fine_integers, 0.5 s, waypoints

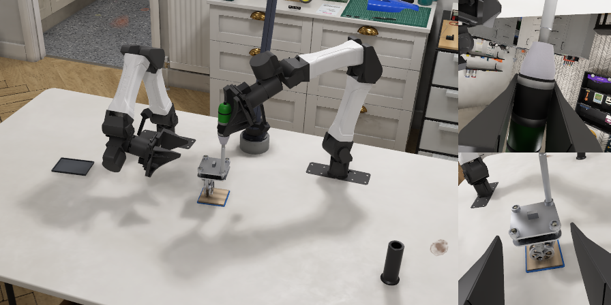R 339 -123 165, -11 97 -22, 99 11 1, 75. L 349 13 257, 64 -65 -40, 71 71 -2, 35. Camera 1810 527 1150, -80 -27 -53, -33 94 2
33893,-12311,16485,-12767,-14355,-10247,7451,34889,1261,25666,7602,18748,-5212,3549

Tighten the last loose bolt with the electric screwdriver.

33900,-12318,16499,-12766,-14356,-10261,7451,30970,5129,24625,6174,14904,-6316,2548
